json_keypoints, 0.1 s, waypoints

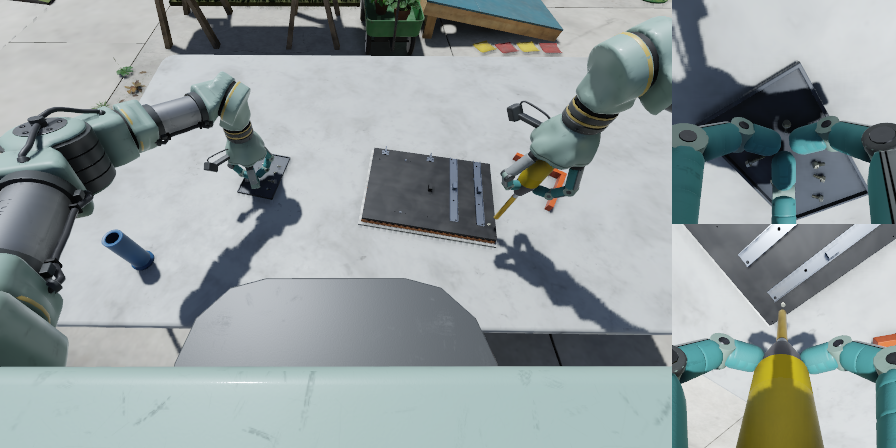R 447 -363 927, -1 1 -100, 21 -98 -1, 28, tips 0 -24 132, 18 11 132, -17 11 132. L 591 208 775, -1 0 -100, 26 97 0, 9, tips 0 13 132, 10 -6 131, -11 -6 131. Base. Head 0 59. Camera 95 -2 1369, 52 0 -86, 0 -100 0
{"right": {"points": [448.3, -364.3, 1047.0, 442.5, -339.7, 927.3, 452.4, -386.3, 926.7], "thumb": [0.0, -24.3, 131.7], "index": [17.7, 11.0, 132.0], "middle": [-17.5, 10.7, 132.5]}, "left": {"points": [591.6, 207.2, 895.4, 594.7, 221.5, 775.4, 587.3, 193.6, 775.3], "thumb": [0.0, 13.1, 131.7], "index": [9.9, -5.8, 131.1], "middle": [-10.9, -6.5, 130.9]}, "base": [0.0, 0.0, 0.000], "head": [0.000, 1.021]}

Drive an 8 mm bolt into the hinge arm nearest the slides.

{"right": {"points": [449.6, -363.0, 1048.0, 443.9, -346.8, 928.1, 450.8, -379.1, 928.0], "thumb": [1.0, -4.2, 117.7], "index": [-10.2, -5.5, 105.1], "middle": [5.4, -3.5, 112.5]}, "left": {"points": [592.1, 207.3, 890.0, 594.0, 217.5, 770.0, 588.8, 198.2, 770.0], "thumb": [0.0, 12.2, 133.0], "index": [10.6, -6.1, 132.7], "middle": [-11.1, -5.8, 133.0]}, "base": [0.1, -0.5, 0.000], "head": [0.011, 1.021]}
